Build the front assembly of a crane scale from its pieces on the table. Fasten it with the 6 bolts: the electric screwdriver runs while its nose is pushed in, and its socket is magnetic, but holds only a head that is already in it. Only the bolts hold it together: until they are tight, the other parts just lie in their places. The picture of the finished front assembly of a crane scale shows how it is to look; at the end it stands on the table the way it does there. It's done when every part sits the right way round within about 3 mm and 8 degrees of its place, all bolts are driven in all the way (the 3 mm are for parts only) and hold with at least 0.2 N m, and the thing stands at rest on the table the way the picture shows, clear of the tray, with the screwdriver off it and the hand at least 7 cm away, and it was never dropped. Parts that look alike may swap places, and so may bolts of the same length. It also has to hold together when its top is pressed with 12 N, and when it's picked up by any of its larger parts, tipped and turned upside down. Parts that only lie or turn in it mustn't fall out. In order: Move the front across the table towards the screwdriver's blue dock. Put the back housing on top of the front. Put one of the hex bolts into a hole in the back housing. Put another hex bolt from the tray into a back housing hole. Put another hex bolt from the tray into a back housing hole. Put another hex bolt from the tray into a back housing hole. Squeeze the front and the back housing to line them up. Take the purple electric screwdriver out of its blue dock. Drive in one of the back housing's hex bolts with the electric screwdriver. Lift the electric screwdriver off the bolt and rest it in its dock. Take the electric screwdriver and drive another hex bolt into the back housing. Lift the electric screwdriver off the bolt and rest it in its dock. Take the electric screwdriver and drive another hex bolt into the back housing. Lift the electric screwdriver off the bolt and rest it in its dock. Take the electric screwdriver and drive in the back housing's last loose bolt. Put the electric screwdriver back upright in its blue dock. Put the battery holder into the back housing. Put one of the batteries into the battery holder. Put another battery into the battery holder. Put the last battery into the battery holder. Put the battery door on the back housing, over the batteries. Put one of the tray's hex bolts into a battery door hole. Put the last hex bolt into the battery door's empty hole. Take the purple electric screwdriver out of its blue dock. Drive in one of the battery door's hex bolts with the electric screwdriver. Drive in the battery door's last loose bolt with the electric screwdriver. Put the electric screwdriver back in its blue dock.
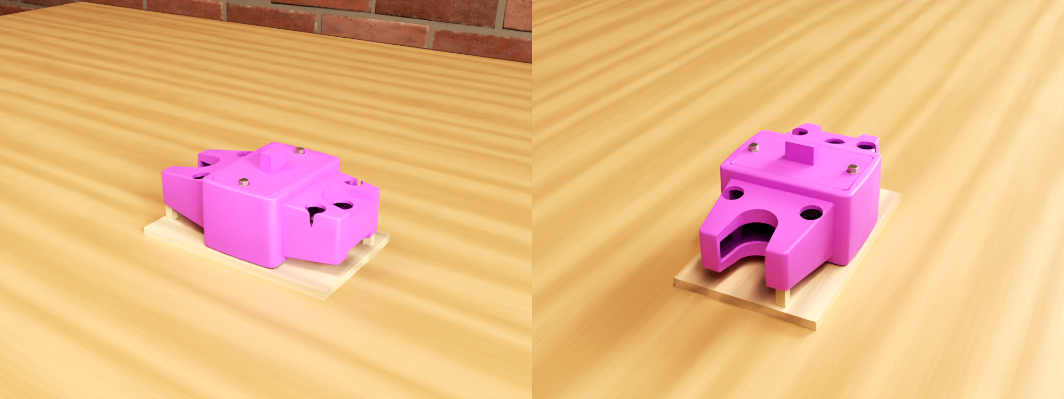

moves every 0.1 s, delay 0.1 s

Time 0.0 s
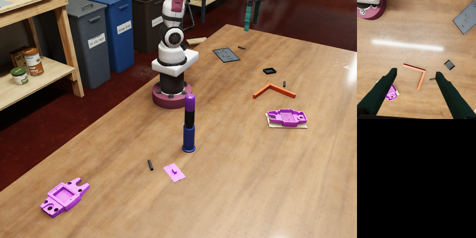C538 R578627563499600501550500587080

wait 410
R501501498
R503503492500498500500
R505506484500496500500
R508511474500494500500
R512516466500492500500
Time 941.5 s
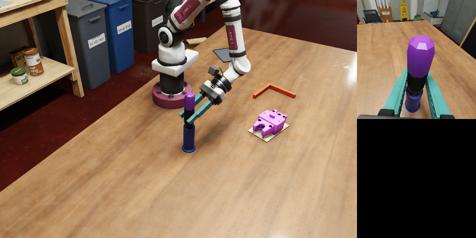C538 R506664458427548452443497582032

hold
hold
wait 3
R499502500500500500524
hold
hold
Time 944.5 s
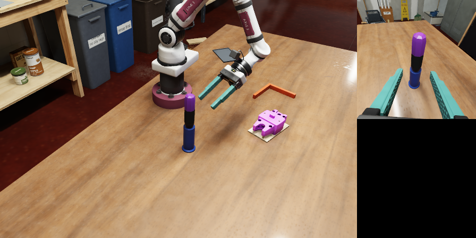C538 R524656470427548452443497582056

hold
hold
hold
hold
hold
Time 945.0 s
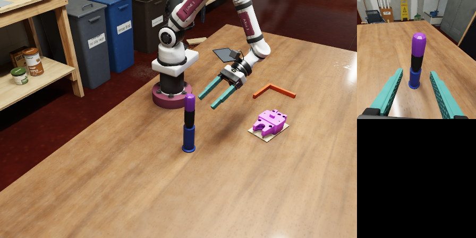C538 R524655470427548452444497582056

hold
hold
hold
hold
hold
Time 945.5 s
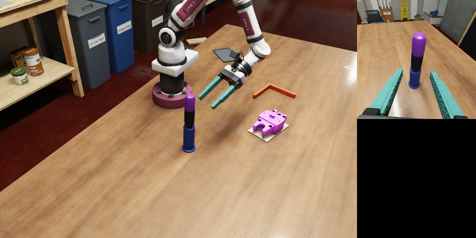C538 R524655470427548452444497582056

done
